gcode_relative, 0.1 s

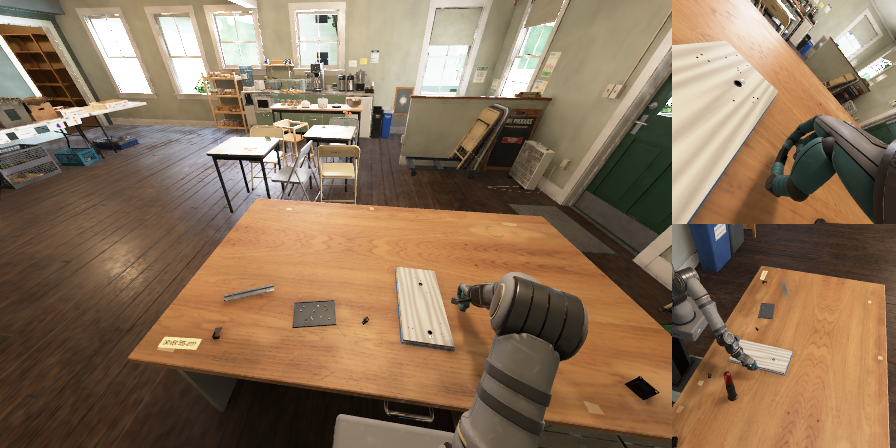R 543 -196 46, 0 0 -100, 99 -15 0, 9, tips 14 23 91, 15 54 92, 6 36 56. Base. Camera 26 170 732, 80 11 -59, 13 -99 0

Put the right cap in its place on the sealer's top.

G91 G1 X16.0 Y10.8 Z-1.3 A0.0 B-0.2 C1.3 S5.6
